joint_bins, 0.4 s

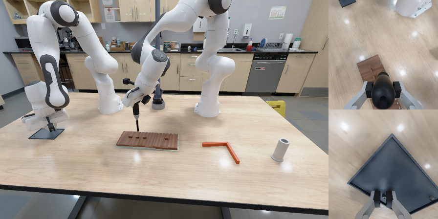R joints -27 20 -4 156 23 4 80, 360 -585 18, 0 0 -100, 72 -69 0, 9. L joints 46 4 4 138 54 36 -109, 360 -66 205, -23 -49 -84, -91 42 0, 33. Camera 1050 144 532, -88 -8 -46, -9 100 -1

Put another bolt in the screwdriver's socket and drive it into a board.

127 130 129 127 129 127 128 31 128 128 128 128 128 128 128 4
